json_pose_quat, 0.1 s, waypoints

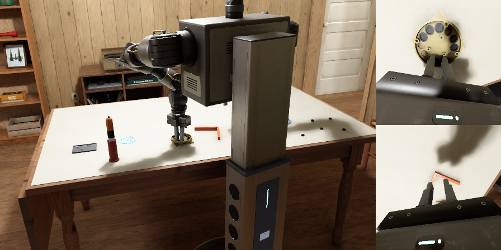R 428 -219 919, 0 0 -100, -100 -9 0, 26. L 408 52 792, 1 0 -100, -88 -47 -1, 17. Base. Camera -957 744 1509, 81 -44 -39, -49 -87 -3
{"right": {"position": [0.428, -0.219, 0.919], "rotation": [0.000, -0.739, 0.674, 0.003], "gripper": 0.026}, "left": {"position": [0.408, 0.052, 0.792], "rotation": [0.002, -0.859, 0.512, -0.003], "gripper": 0.017}, "base": [0.000, 0.000, 0.000]}

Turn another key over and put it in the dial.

{"right": {"rotation": [0.002, -0.737, 0.676, 0.003]}, "left": {"position": [0.409, 0.052, 0.791], "rotation": [-0.002, -0.859, 0.512, -0.002], "gripper": 0.012}, "base": [0.000, 0.000, 0.001]}
